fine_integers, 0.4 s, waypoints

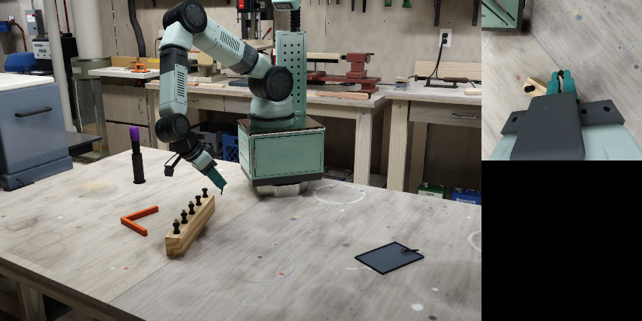R 241 -254 137, -16 56 -81, 97 25 -1, 11. Camera 1541 -449 627, -93 19 -31, 21 98 -3
24065,-25448,13702,-15931,-20488,-4991,1059

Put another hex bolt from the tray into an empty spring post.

21262,-30436,13795,-17225,-17622,-7188,0
